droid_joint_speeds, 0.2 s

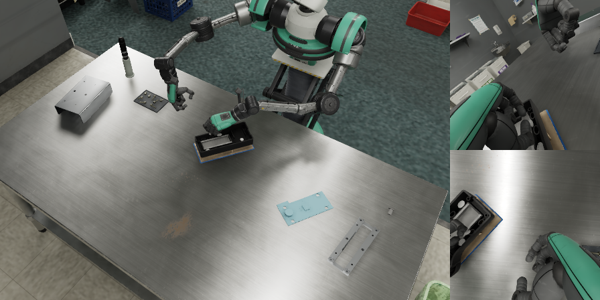R joints 81 43 -59 61 85 -100 47, 569 -273 145, -57 50 -65, 63 -25 -74, 16, tips 18 25 106, 17 68 107, 6 44 74, -10 40 66, -21 39 60. L joints 56 7 -50 78 36 -48 11, 614 -125 85, 17 -31 -94, -74 59 -33, 0, tips 17 -37 106, 18 -58 107, 7 -43 68, -10 -41 60, -21 -40 55. Torso joints 208. Base. Camera 1529 556 1349, -53 -35 -77, -55 83 -1

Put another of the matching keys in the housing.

[0.00, 0.00, 0.00, 0.00, 0.00, 0.00, 0.00, 0.84, 0.000, 0.000, 0.000, 0.000, 0.000, 0.000, 0.000, 0.000, 0.000, 0.000, 0.000, 0.000, 0.000, 0.000, 0.000, -0.09, 0.08, 0.00, -0.04, 0.28, 0.35, -0.33, 1.00, 0.000, 0.000, 0.000, 0.000, 0.000, 0.000, 0.000, 0.000, 0.000, 0.000, 0.000, 0.000, 0.000, 0.000, 0.000, 0.000, 0.000, 0.000, 0.00]
